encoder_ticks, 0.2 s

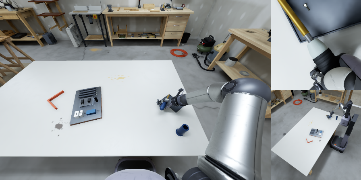R joints 119 32 1 94 -128 35 -126, 528 -179 817, 54 82 -19, -23 -7 -97, 0, tips 14 56 98, 18 61 105, 4 32 101, -10 44 100. Torso joints 738. Base. Head 0 50. Camera 129 -2 1406, 65 0 -76, 0 -100 0
3402,2414,2063,3113,586,2441,619,0,14,56,98,18,61,105,4,32,101,-10,44,100,738,0,0,2048,2047,2612

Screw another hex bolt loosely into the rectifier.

3453,2410,2039,3154,582,2437,628,0,16,68,91,17,54,103,5,27,99,-10,44,101,738,0,0,2048,2048,2612
